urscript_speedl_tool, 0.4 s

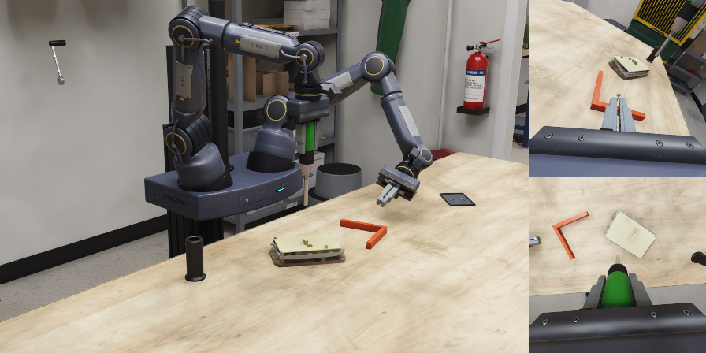R 103 380 1558, -1 100 0, -69 0 -72, 35. L 322 568 1695, -59 32 -74, -80 -33 49, 3. Base. Camera 644, 0 28 96, 100 0 0

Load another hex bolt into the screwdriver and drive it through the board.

speedl(in_tool([0.069, -0.185, -0.020, 0.00, 0.02, 0.00]), a=5) # right
rq_move(187) # right
speedl(in_tool([0.045, 0.067, 0.158, -0.26, 0.58, 0.66]), a=5) # left
rq_move(243) # left
set_base([0.000, 0.000, 0.000])
